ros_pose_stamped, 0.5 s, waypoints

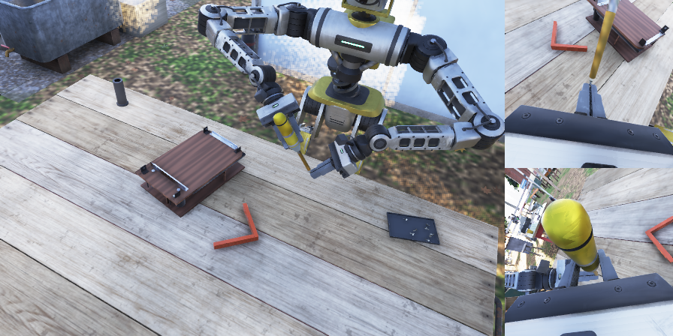R 502 -32 261, 48 71 -52, 50 -70 -50, 33. L 456 40 131, 37 -64 -67, -87 -50 -1, 2. Base. Camera 1273 182 921, -66 -28 -70, -44 90 6
right_pose: {position: {x: 0.5018, y: -0.0323, z: 0.2607}, orientation: {x: -0.857, y: -0.153, z: -0.342, w: 0.353}}
right_gripper: {position: 0.0334}
left_pose: {position: {x: 0.4559, y: 0.0403, z: 0.1314}, orientation: {x: 0.790, y: -0.459, z: 0.354, w: 0.201}}
left_gripper: {position: 0.0017}
base: {forward: 0.0000, left: 0.0000, turn_left: 0.000}

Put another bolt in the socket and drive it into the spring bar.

right_pose: {position: {x: 0.4998, y: -0.0307, z: 0.2555}, orientation: {x: -0.857, y: -0.153, z: -0.343, w: 0.352}}
right_gripper: {position: 0.0237}
left_pose: {position: {x: 0.4560, y: 0.0403, z: 0.1335}, orientation: {x: 0.791, y: -0.457, z: 0.353, w: 0.202}}
left_gripper: {position: 0.0000}
